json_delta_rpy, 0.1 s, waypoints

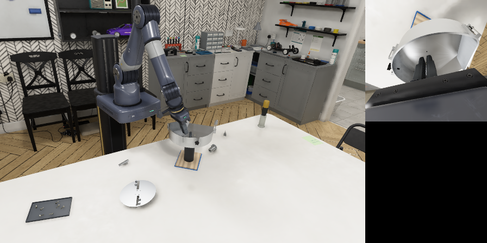R 484 65 186, 14 32 -94, -98 19 -8, 6. Base. Camera 1225 -650 776, -65 61 -46, 66 75 5

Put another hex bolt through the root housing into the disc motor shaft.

{"arm": {"position": {"x": -1.1, "y": -0.6, "z": -18.1}, "rotation": {"roll": -0.1, "pitch": -0.1, "yaw": -0.1}, "grip": 0.00}, "base": {"forward": -0.1, "left": -0.2, "turn_left": 0.0}}
